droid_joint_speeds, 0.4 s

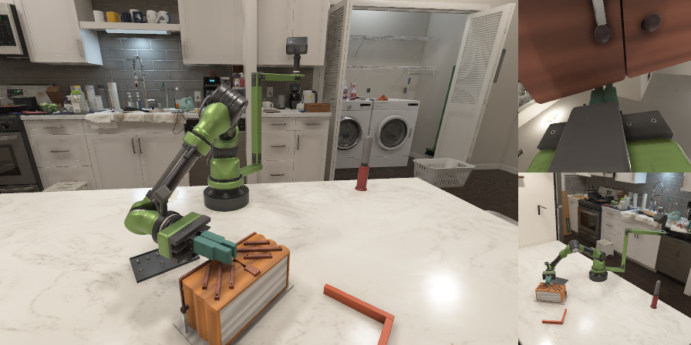R joints 37 56 -41 107 65 139 -18, 357 -342 137, 98 19 -5, -19 98 1, 6. Camera 634 -599 417, -59 74 -33, 78 62 0

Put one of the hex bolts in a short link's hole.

[-0.01, -0.01, 0.01, 0.03, 0.01, -0.01, -0.02, 1.00]
